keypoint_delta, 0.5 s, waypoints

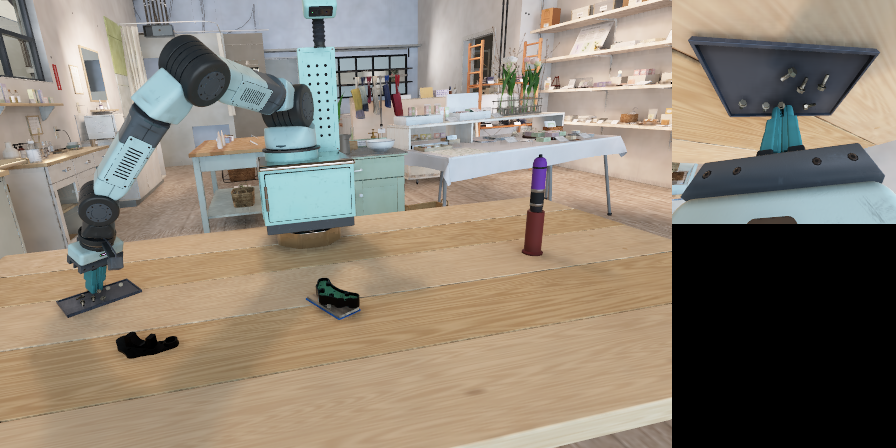R -571 371 837, -38 90 22, -50 0 -87, 3. Camera 392, -2 29 96, 100 6 0

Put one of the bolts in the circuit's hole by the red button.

R518488510484500479494500465
